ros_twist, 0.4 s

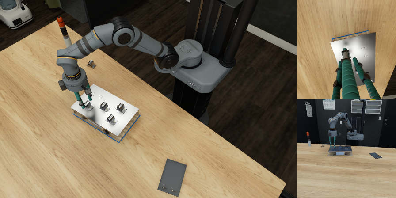R 595 -234 111, 0 0 -100, -77 -64 0, 46. Base. Camera 866 438 1080, -42 -38 -83, -67 74 0

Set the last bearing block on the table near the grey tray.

twist: {linear: {x: -0.028, y: -0.024, z: 0.211}, angular: {x: 0.01, y: 0.00, z: 0.02}}
gripper: {position: 0.051}
cmd_vel: {linear: {x: 0.000, y: 0.000}, angular: {z: 0.000}}
